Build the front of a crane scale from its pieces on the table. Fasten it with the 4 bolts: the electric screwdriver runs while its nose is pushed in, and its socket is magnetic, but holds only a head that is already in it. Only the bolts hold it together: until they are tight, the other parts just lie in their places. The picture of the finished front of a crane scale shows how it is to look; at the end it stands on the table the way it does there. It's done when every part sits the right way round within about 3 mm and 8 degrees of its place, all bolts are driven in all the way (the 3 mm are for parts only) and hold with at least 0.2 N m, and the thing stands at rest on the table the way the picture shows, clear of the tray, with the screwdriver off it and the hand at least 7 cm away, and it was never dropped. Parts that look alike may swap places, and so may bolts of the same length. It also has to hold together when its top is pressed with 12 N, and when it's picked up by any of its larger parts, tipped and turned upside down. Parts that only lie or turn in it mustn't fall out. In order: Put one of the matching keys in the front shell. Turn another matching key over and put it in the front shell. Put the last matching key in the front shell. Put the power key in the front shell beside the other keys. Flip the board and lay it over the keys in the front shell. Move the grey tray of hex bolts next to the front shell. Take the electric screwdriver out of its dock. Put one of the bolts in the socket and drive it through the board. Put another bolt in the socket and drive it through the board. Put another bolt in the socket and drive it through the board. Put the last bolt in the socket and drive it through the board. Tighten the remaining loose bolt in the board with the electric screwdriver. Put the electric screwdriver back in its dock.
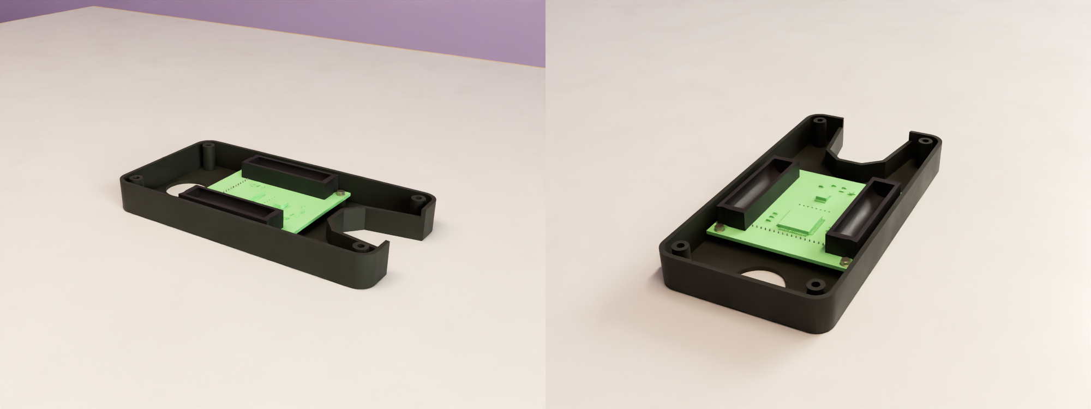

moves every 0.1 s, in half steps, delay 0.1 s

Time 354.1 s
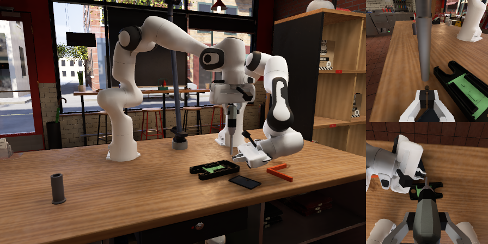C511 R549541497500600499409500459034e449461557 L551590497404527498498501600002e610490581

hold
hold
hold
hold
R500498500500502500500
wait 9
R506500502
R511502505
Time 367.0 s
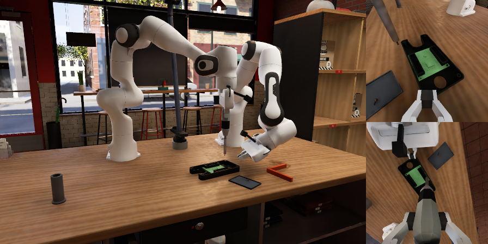C511 R546547516501600500497500400033e443457564 L565600529414551498498500600000e607473594

R517526536500494500500 L491524501
R520528528500496500500 L496516500
R522526520500496500500 L496510500
R524528510 L498508499
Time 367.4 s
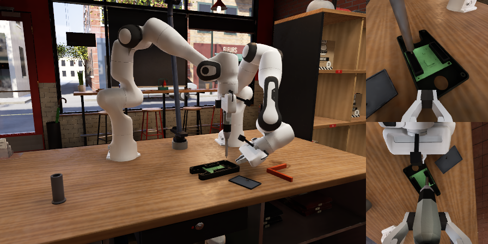C511 R550553523501600500501500400033e445458564 L563605529414551499499500600000e608477591

R523528503 L500508500
R515524500 L500508500
R511518500 L500506500
R508516501 L500504500
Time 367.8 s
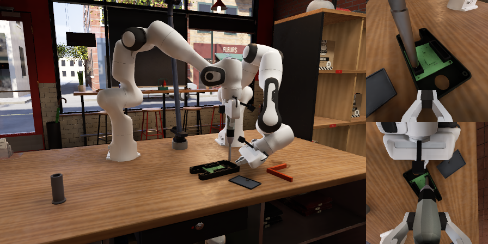C511 R554559524501600500502500400033e449460560 L563607529414551499499500600000e608478590

R506516501 L500504500
R502512501 L500504500
R500508500 L500504500
R502506501 L500504500
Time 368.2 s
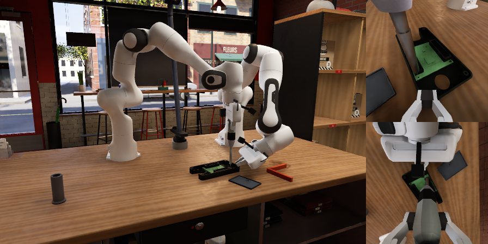C511 R555562524501600500502500400033e451462559 L563607529414551499499500600000e608478589

R500508500 L499506502
R500506500
R500504500 L499508502
hold
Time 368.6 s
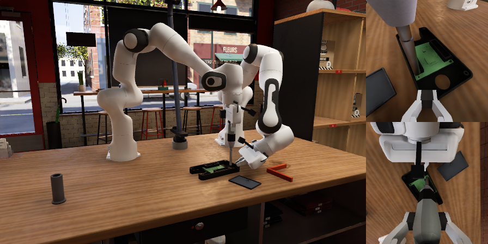C511 R555564524501600500502500400033e452462558 L563607529414551499499500600000e608478589

hold
hold
hold
hold
hold
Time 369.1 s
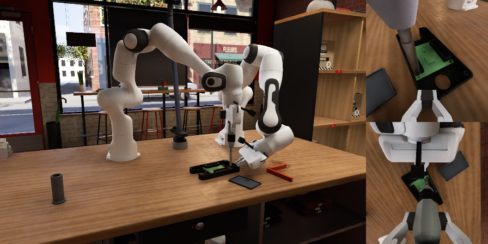C511 R555564524501600500502500400033e452462558 L563607529414551499499500600000e608479589

hold
hold
hold
hold
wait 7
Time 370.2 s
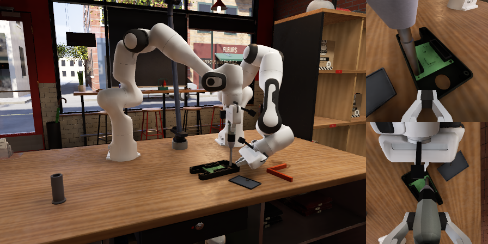C511 R555564524501600500502500400033e452462558 L563607529414551499499500600000e608479589

hold
hold
hold
hold
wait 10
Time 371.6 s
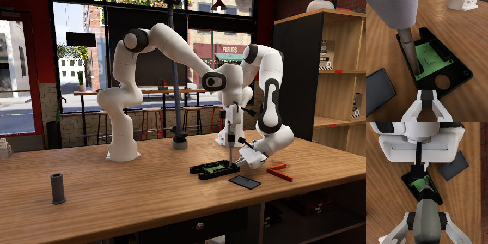C511 R555564524501600500502500400033e452462558 L563607529414551499499500600000e608479589

hold
hold
hold
hold
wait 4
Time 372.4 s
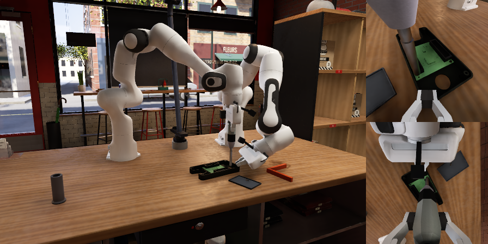C511 R555564524501600500502500400033e452462558 L563607529414551499499500600000e608479589

hold
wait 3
R500500500
R500506500
R499512502
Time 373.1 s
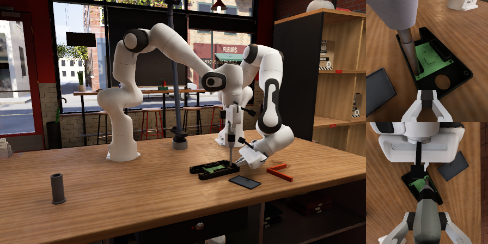C511 R555564524501600500502500400033e452462558 L563607529414551499499500600000e608479589

R499512502
R500508500
R501504498
R500502500
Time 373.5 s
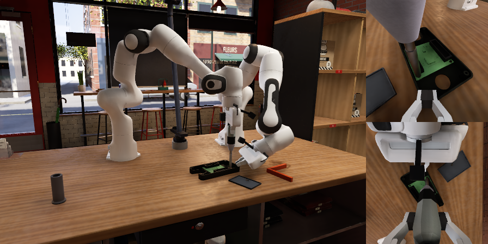C511 R555567524501600500502500400033e453463557 L563607529414551499499500600000e608479589

R498502499
hold
R498502499
R500502500
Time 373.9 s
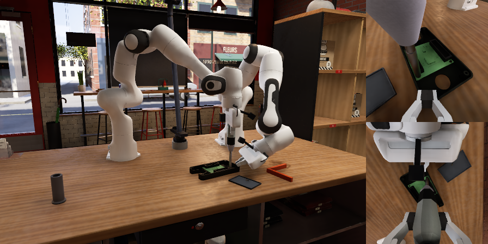C511 R555568524501600500502500400033e453463557 L563607529414551499499500600000e608479589

R500504500
R500502500
R500502500
hold
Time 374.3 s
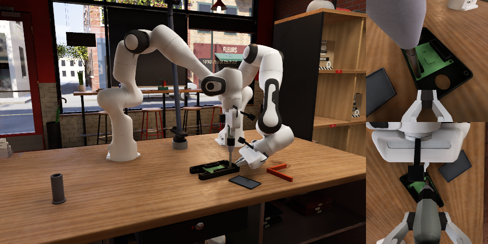C511 R554569524501600500502500400033e453463557 L563607529414551499499500600000e608479589

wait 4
R500500500
R500504500
R500508500
R500506500
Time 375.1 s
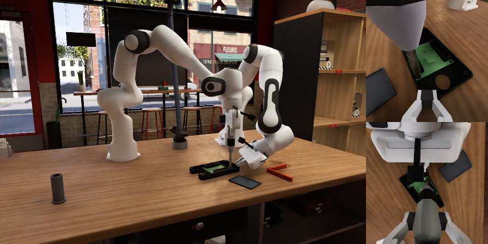C511 R554569524501600500502500400033e453464556 L563607529414551499499500600000e608479589

R500508500
R500510500
hold
hold
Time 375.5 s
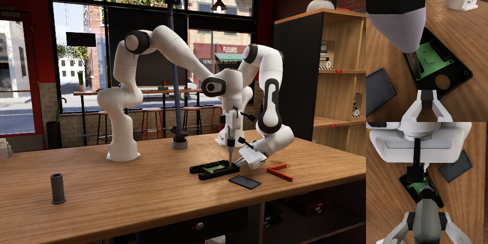C511 R555570524501600500502500400033e454464556 L563607529414551499499500600000e608479589

hold
hold
hold
hold
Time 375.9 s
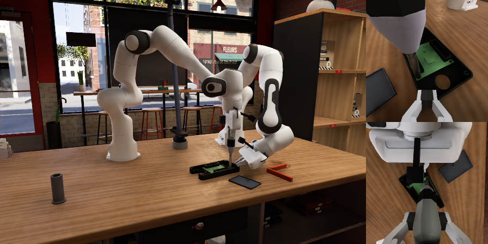C511 R555570524501600500502500400033e454464556 L563607529414551499499500600000e608479589

hold
R499508502
hold
hold
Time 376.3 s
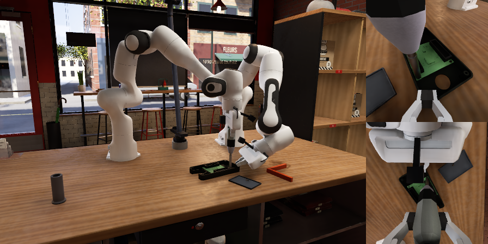C511 R555570524501600500502500400033e454464556 L563607529414551499499500600000e608479589

hold
hold
hold
R500508500
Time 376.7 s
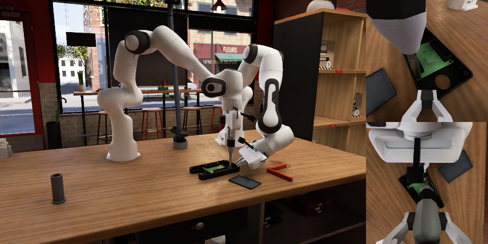C511 R555570524501600500502500400033e454464556 L563607529414551499499500600000e608479589

hold
hold
hold
hold
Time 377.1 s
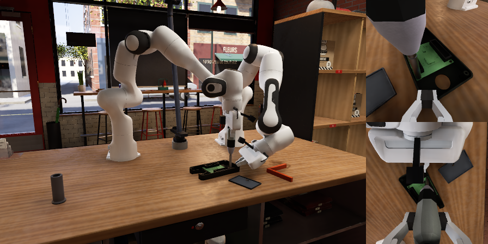C511 R555571524500600500502500400033e454464556 L563607529414551499499500600000e608479589

hold
hold
R497508501
hold
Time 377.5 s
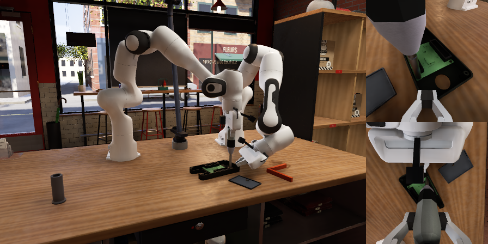C511 R555571524500600500502500400033e454464556 L563607529414551499499500600000e608479589

hold
R500506500
R500508500
hold
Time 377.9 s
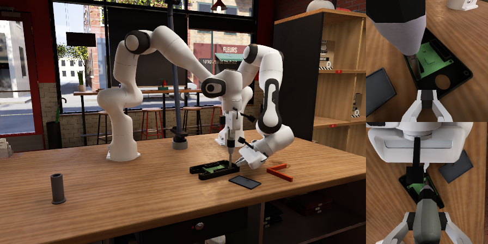C511 R555571524501600500502500400033e454464556 L563607529414551499499500600000e608479589

hold
hold
hold
hold
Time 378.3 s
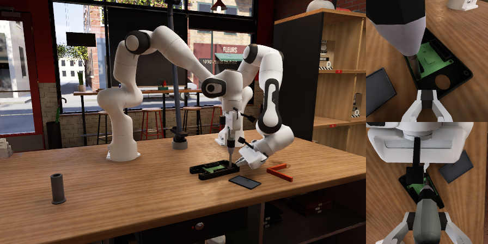C511 R555571524501600500503500400034e454464556 L563607529414551499499500600000e608479589

hold
R499504502
R499500502
R500496500
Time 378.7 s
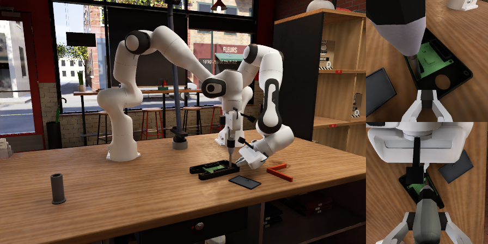C511 R555571524501600500502500400034e454464556 L563607529414551499499500600000e608479589

R500496500
R500492500
R500488500
R500482500
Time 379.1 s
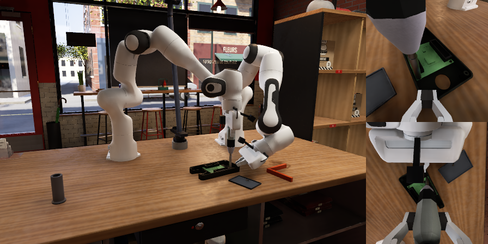C511 R555570524501600500502500400034e454464556 L563607529414551499499500600000e608479589

R500478500
R500480500
R500476500
R500472500
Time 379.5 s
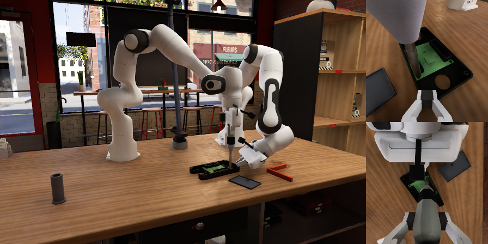C511 R554567524501600500502500400034e452463557 L563607529414551499499500600000e608479589

R501468498
R500474500
R500484500
hold
